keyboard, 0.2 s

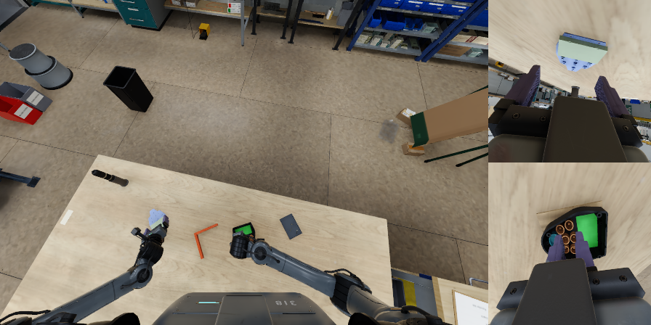R -16 887 -72, -1 100 1, -29 -1 96, 21. L -446 892 5, -37 77 51, -78 4 -62, 93. Base. Head 0 69. Camera 969, 0 93 36, 100 0 0

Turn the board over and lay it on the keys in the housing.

L> a10 f15 s5 i1 e1 j3
